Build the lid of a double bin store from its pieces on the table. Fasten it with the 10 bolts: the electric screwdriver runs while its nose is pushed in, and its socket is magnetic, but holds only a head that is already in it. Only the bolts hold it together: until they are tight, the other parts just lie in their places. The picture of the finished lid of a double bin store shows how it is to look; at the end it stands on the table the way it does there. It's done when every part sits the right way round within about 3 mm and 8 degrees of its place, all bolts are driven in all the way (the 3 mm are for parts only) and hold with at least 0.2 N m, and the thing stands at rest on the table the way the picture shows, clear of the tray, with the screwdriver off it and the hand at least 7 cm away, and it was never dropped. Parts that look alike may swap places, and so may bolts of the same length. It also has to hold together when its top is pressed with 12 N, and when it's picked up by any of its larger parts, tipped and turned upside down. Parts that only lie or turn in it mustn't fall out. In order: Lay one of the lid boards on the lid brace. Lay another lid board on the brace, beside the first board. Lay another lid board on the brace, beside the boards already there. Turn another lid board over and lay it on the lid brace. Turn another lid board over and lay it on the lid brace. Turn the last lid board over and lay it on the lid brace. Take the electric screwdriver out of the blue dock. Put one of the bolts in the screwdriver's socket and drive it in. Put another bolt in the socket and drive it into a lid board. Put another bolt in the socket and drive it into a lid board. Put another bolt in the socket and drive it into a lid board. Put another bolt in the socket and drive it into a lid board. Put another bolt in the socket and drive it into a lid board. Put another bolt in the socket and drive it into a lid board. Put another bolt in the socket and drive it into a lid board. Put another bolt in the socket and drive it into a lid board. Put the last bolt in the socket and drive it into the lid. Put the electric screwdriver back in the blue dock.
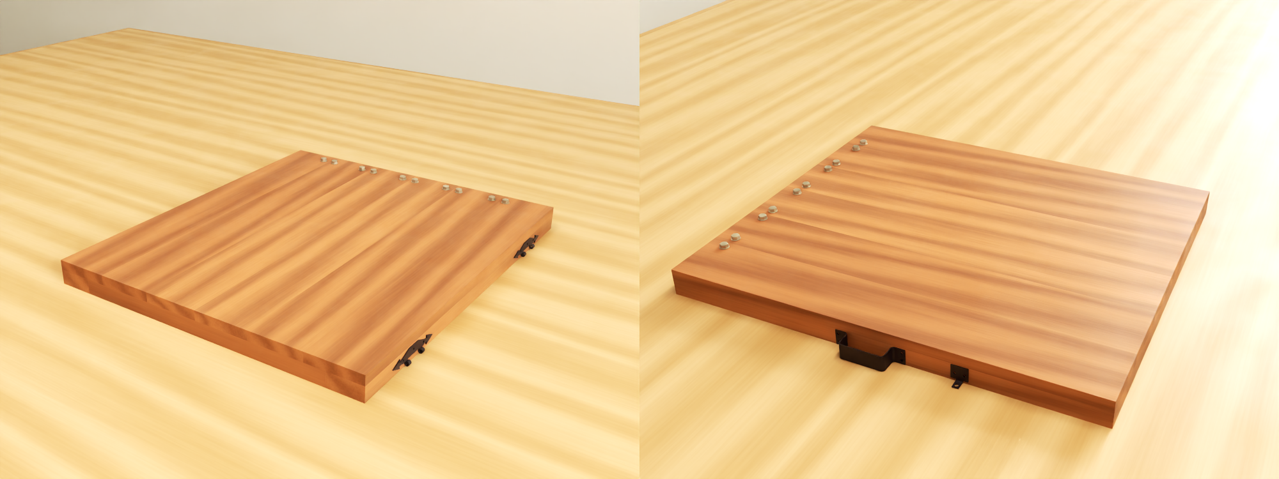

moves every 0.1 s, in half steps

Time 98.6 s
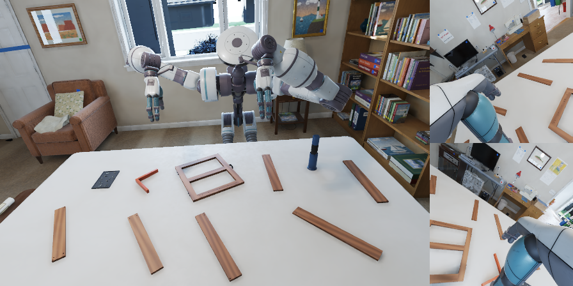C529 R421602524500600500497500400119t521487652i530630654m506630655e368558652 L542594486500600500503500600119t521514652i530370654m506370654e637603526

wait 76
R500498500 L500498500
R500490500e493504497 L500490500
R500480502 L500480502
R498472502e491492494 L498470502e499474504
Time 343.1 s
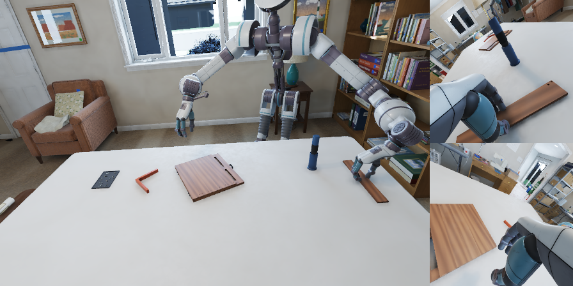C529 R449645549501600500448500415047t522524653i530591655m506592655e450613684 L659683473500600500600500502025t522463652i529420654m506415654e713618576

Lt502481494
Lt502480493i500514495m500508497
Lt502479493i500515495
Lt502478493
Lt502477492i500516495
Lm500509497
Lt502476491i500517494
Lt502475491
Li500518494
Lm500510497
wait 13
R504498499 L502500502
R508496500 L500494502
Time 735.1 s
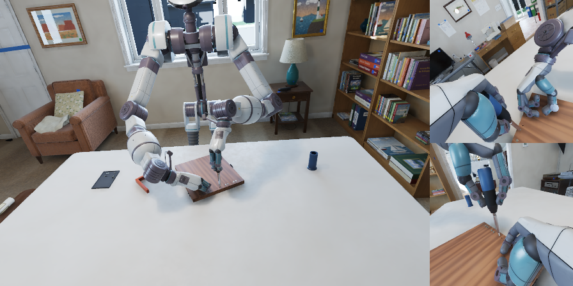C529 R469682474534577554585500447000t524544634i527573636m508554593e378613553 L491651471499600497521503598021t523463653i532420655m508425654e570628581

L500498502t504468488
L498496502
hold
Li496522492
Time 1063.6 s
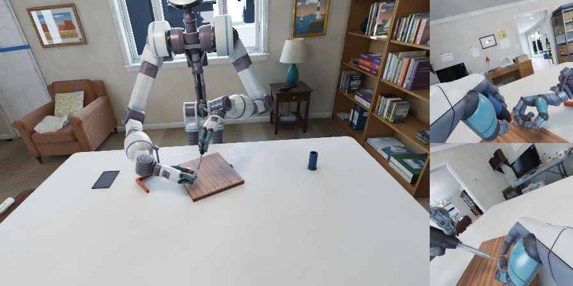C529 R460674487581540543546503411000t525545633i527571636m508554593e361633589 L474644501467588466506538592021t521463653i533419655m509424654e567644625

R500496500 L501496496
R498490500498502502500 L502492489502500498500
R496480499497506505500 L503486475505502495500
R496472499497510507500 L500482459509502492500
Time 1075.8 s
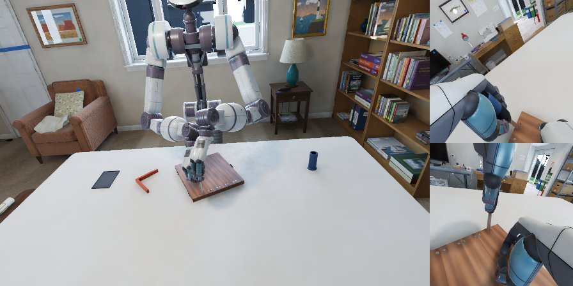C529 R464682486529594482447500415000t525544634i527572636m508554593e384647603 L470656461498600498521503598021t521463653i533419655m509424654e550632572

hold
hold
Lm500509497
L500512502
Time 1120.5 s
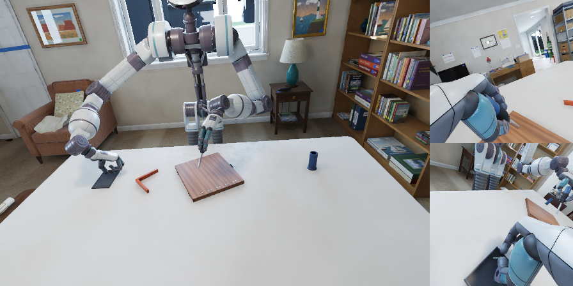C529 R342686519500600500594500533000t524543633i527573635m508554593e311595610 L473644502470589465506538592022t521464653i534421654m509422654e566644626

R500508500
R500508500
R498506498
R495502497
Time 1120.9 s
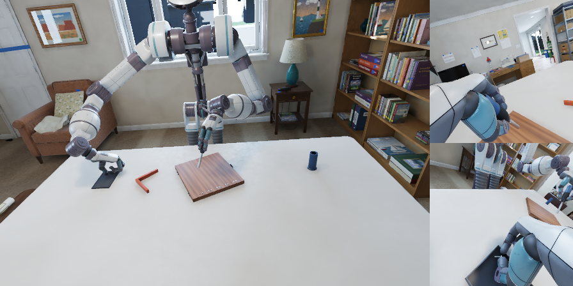C529 R342687519500600500594500533000t524543633i527573635m508554593e311596609 L473644502470589465506539592022t521464653i534421654m509422654e566644626

R500500500
hold
hold
Ri499500501 Li497517494
hold
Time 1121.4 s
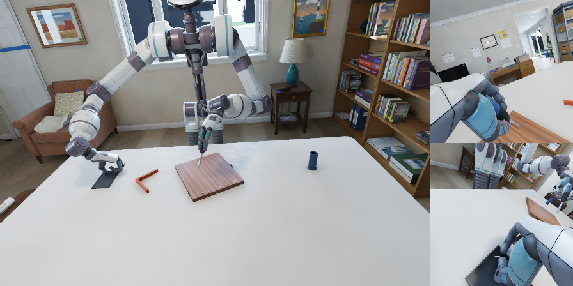C529 R342687519500600500594500533000t524543633i527573635m508554593e311596609 L473644502470589465506539592022t521464653i534421654m509422654e566644626

hold
hold
R495502497
R489502496
R487502497
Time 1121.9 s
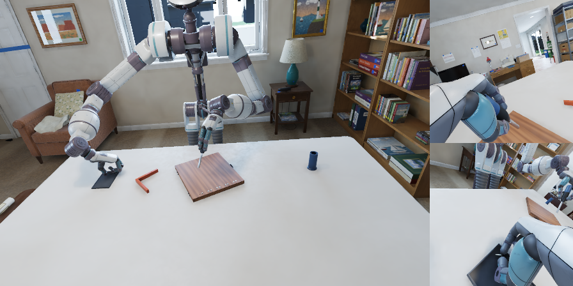C529 R341688519500600500594500533000t524543633i527573636m508554593e312596609 L473644502470589465506538592022t521464653i534421654m509422654e566644626

R487500497
R487500499
R488500501
R492500502
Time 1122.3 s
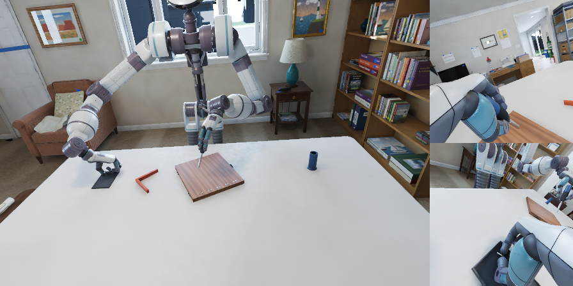C529 R338688518500600500594500533000t524543633i527573636m508554593e312596608 L473644502470589465506538592022t521464653i534421654m509422654e566644626

R496498501
R500490500
R503480495
R509474474
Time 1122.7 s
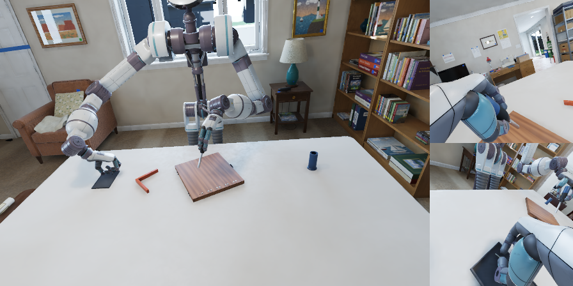C529 R338685518500600500594500533000t524543633i527573636m508554593e311595609 L473644502470589465506539592022t521464653i534421654m509422654e566644626

R514476458
R511486467
hold
hold
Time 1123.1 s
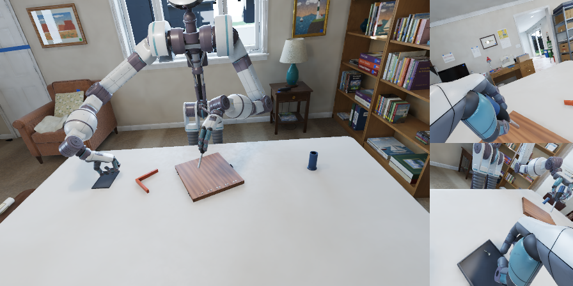C529 R340682512500600500594500533000t524543633i527573636m508554593e313596604 L473644502470589465506538592022t521464653i534421654m509422654e566644626

hold
hold
hold
hold
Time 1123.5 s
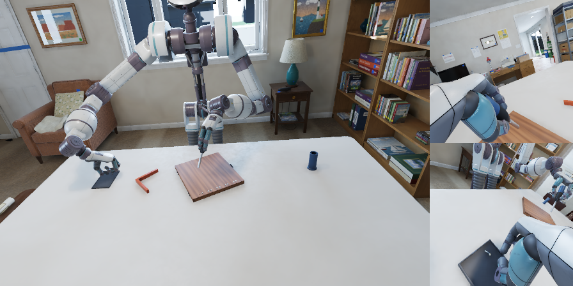C529 R340682512500600500594500533000t524543633i527573636m508554593e313596604 L473644502470589465506539592022t521464653i534421654m509422654e566644626

hold
hold
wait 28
R499502504
R498504509
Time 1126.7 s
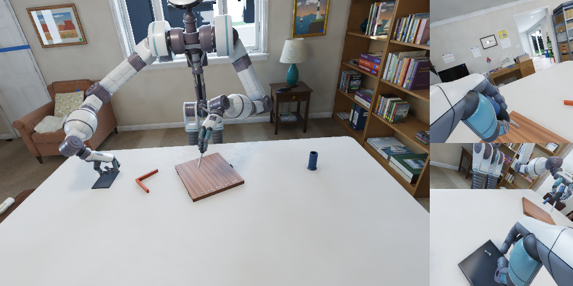C529 R340682512500600500594500533000t524543633i527573636m508554593e313596604 L473644502470589465506538592022t521464653i534421654m509422654e566644626

R498504511
R498504511
R498506511
R498506511500498498500
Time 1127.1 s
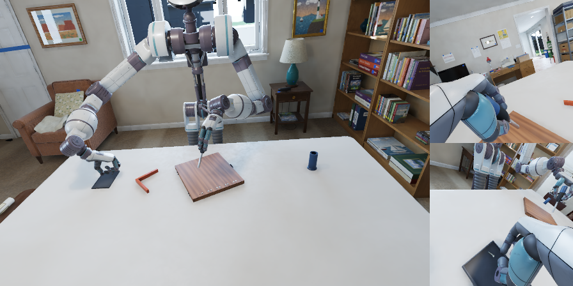C529 R340683515500600500594500533000t524543633i527573636m508554593e312595606 L473644502470589465506539592022t521464653i534421654m509422654e566644626

R498506511
R496504511
R498504511
R498504509
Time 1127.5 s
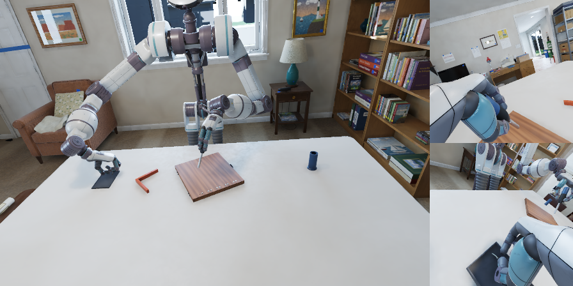C529 R339684517501600500594499534000t524543633i527573636m508554593e311595608 L473644502470589465506538592022t521464653i534421654m509422654e566644626

R497508507
R499508504
R500510502
R500510500
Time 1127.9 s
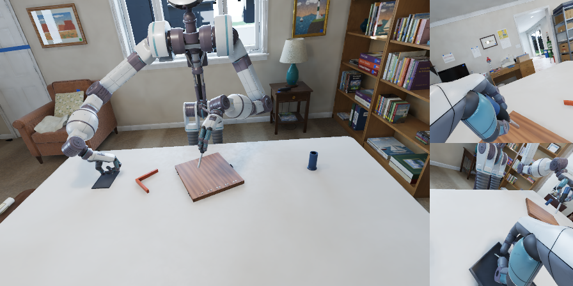C529 R339686518501600500594499534000t524543633i527573636m508554593e312596608 L473644502470589465506538592022t521464653i534421654m509422654e566644626

R500510500
R500506500
R498504500 Lm500515493
R494500499
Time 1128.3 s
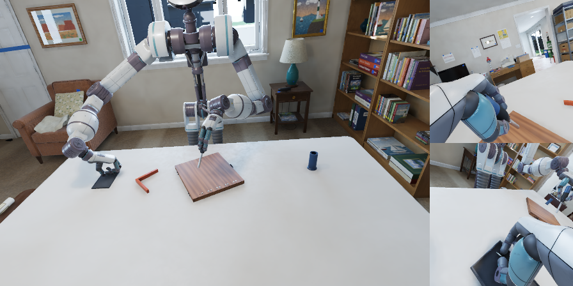C529 R338688518501600500594499534000t524543633i527573636m508554593e312596608 L473644502470589465506538592022t521464653i534421654m509422654e566644626

R490498500
R490498500
R490500502
R490500502
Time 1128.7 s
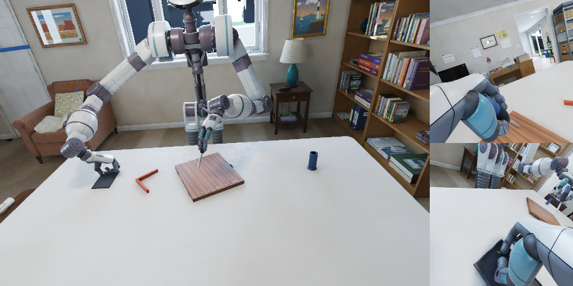C529 R336688518501600500594499534000t524543633i527573636m508554593e312596608 L473644502470589465506538592022t521464653i534421654m510422654e566644626

R490500502
R493500504
R495500503
hold
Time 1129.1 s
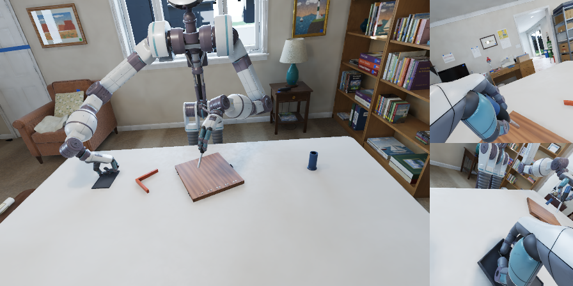C529 R335688518501600500594499534000t524543633i527573636m508554593e312596608 L473644502470589465506538592022t521464653i534421654m510422654e566644626

R498496500
R500492500
R500488500
R500488500
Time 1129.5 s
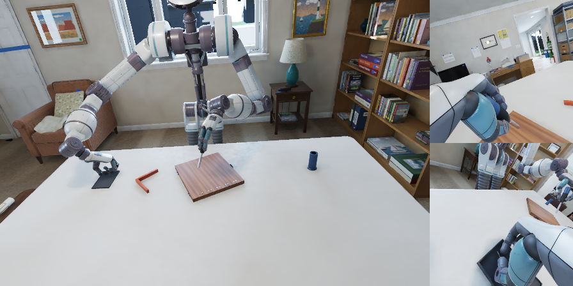C529 R335686518501600500594499534000t524543633i527573636m508554593e311595609 L473644502470589465506538592022t521464653i534421654m510422654e566644626

R500490498 Lt504468488
R501494494
R504494489
R504496489
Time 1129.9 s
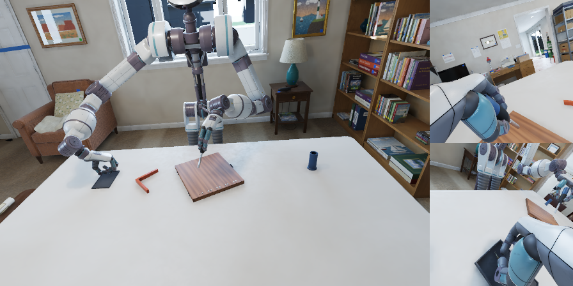C529 R335684517501600500594499534000t524543633i527573636m508554593e311595608 L473644502470589465506538592022t522464653i534421654m510422654e566644626

R504496491
R504494491
R504494489
R504496489
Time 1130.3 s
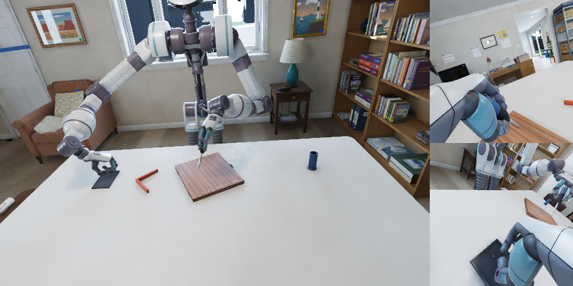C529 R336683515501600500594499534000t524543633i527573636m508554593e312595606 L473644502470589465506539592022t522464653i534421654m510422654e566644626

R504496491
R504494491
R502494491
R502496491
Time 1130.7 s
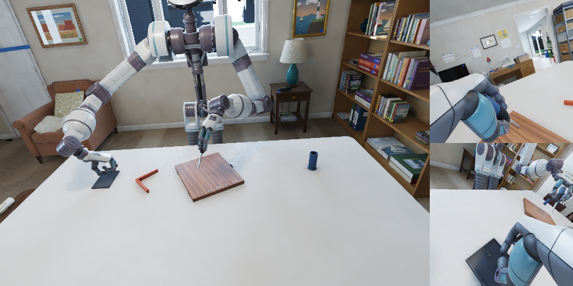C529 R337682513501600500594499534000t524543633i527573636m508554593e313596604 L473644502470589465506539592022t522464653i534421654m510422654e566644626

R503496493
R502498498
hold
hold
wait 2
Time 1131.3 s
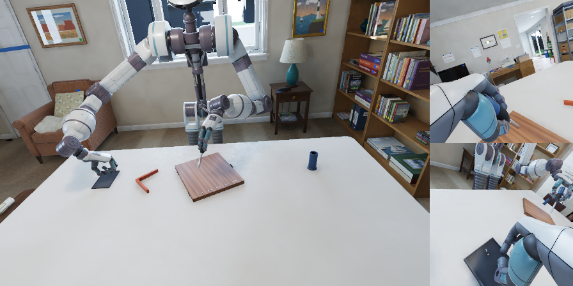C529 R337682512501600500594499534000t524543633i527573636m508554593e313596604 L473644502470589465506538592022t522464653i534421654m510422654e566644626

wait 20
Li497516494
Lt504468488
hold
hold
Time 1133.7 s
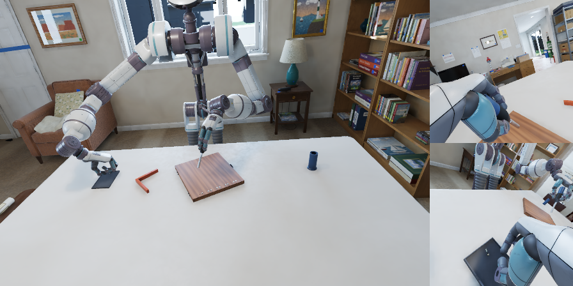C529 R337682512501600500594499534000t524543633i527573636m508554593e313596604 L473644502470589465506538592022t522464653i534421654m510422654e566644626

Lm498515494
hold
hold
hold
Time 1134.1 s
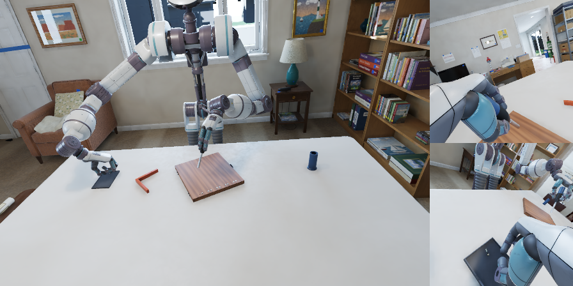C529 R337682512501600500594499534000t524543633i527573636m508554593e313596604 L473644502470589465506538592022t522464653i534421654m508423654e566644626

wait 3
R498502502500504500500
R497504507500512500500
R498504511500516500500e486488521 Lt503468488
R499502513500516500500
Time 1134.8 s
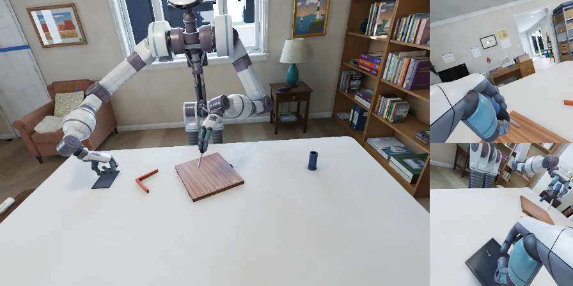C529 R337682513500600500596500527000t524543633i527573636m508554593e312595606 L473644502470589465506538592022t522464653i534421654m508423654e566644626

R497504513500516500500
R496504511498516500500
R498504511498516500500
R498506511500516500500
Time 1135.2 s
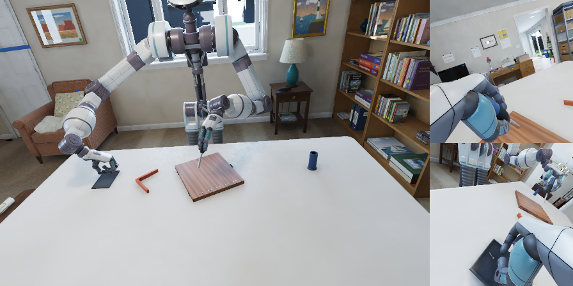C529 R336683516500600500599500515000t524543633i527573636m508554593e309593612 L473644502469589465506539592022t522464653i534421654m508423654e566644626

R496504511500516498500 Lt502468488
R496504511500516498500
R498504511500516500500
R498506511500516500500 Lm500515493
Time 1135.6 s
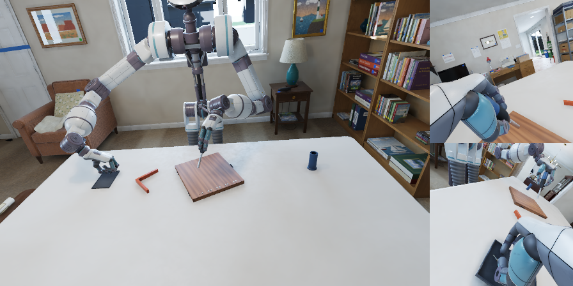C529 R335684518500600500600500503000t524543633i527573636m508554593e307592616 L473644502469589465506538592022t522464653i534421654m508422654e566644626

R496504511500516500500
R496504511500516500500
R498504511498514498500 Li497516495
R501508506498508498500
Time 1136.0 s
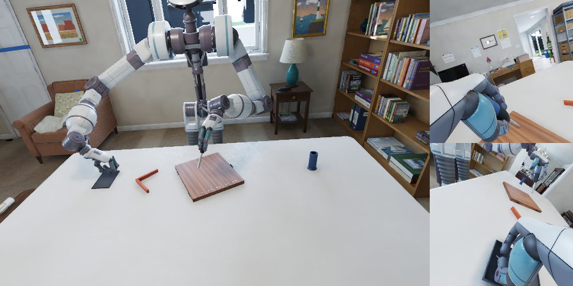C529 R335685520500600500600500491000t524543633i527573636m508554593e305590621 L473644502469589465506539592022t522464653i534421654m509422654e566644626

R500510502
R500510500
R500512500
R500512500
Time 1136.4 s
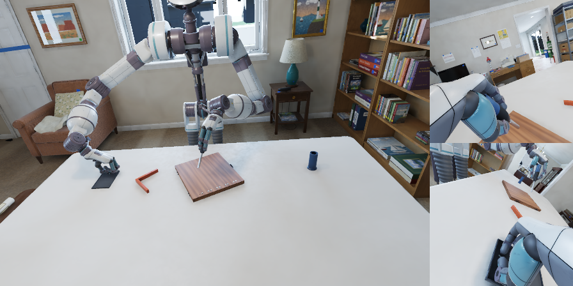C529 R335688520500600500599500490000t524543633i527573636m508554593e306591621 L473644502470589465506538592022t522464653i533421654m509422654e566644626

R500510500
R500498500
hold
R498500500
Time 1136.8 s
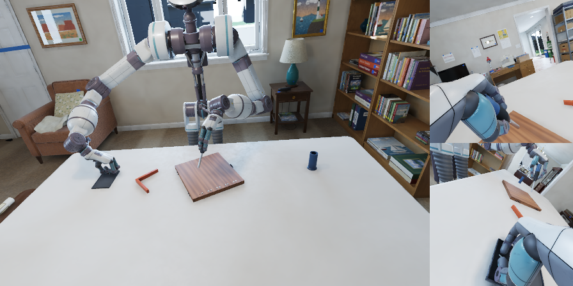C529 R335688520500600499599500490000t524543633i527573636m508554593e306591621 L473644502470589465506538592022t522464653i533421654m509422654e566645626

hold
hold
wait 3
R500504500
R500506500t500502500i500498500
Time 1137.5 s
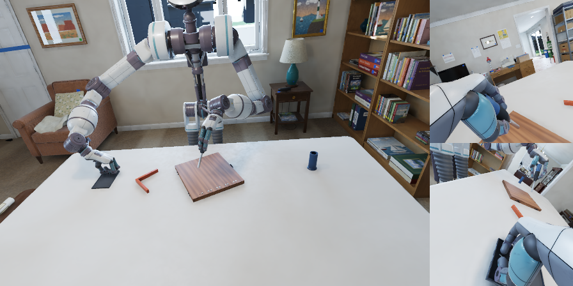C529 R335688520500600499599499490000t524543633i527572635m508554593e306591621 L473644502470589465506539592022t522464653i533421654m509422654e566644626

R500506500t500505500i500495500
hold
Rt500504500i500496501
Rt500504500i500497501
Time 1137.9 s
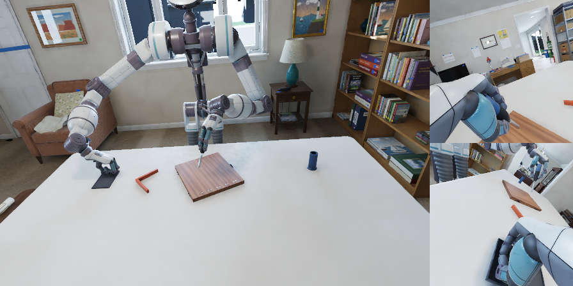C529 R335688520501600499599499490000t524548633i528567635m508554593e306592621 L474644502470589465506538592022t522464653i533421654m509422654e566644626

hold
Rt501501499i500499500
Rt501501498i501498499m500500497
R498504500m500499496
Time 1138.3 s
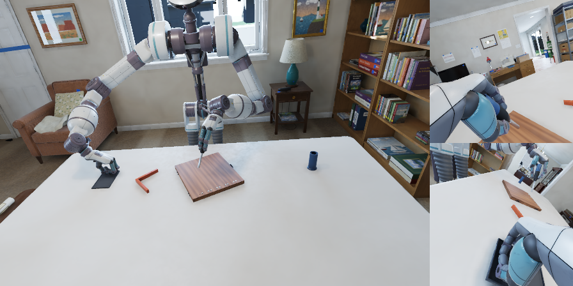C529 R335688520500600500599499490000t524549632i528566634m508554591e306592621 L474644502470589465506538592022t522464653i533421654m509422654e566644626

R498498500t500503499i500497499m500500496
R498490502m500500496 Lt502468488
R500480500m500500497
R500478500m500500497
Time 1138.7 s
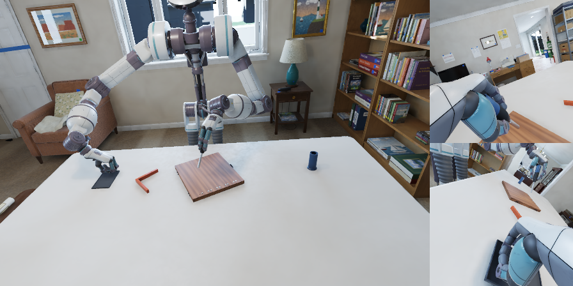C529 R335686520500600499599500490000t524550633i528566635m508554586e306590622 L473644502470589465506539592022t522464653i533421654m509422654e566645626

R500486500
hold
hold
hold
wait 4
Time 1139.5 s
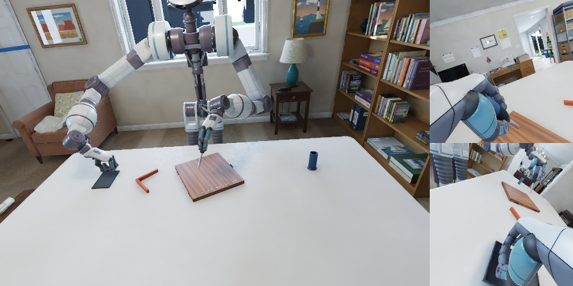C529 R335685520500600499599500490000t524550633i528566635m509554585e305589622 L473644502470589465506539592022t522464653i533421654m509422654e566644626

hold
hold
hold
hold
Rt500502499
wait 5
Lt501469488
R498498498
R497496497500498500500 Li498516495
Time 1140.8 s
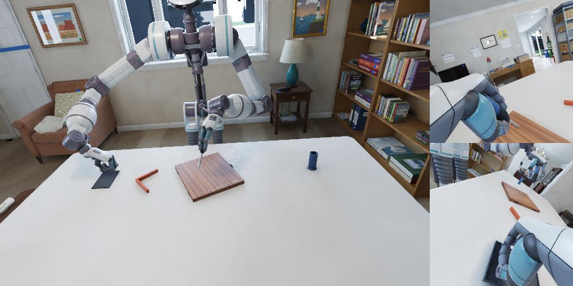C529 R335684520500600499600500490000t524550633i528566635m509554585e305589622 L473644502470589465506539592022t520464653i533421654m509422654e566644626

R498494490500494500500
R497494486500488500500 Lt503468489
R496494482500480500500 Lt504468489
R496496480502476500500
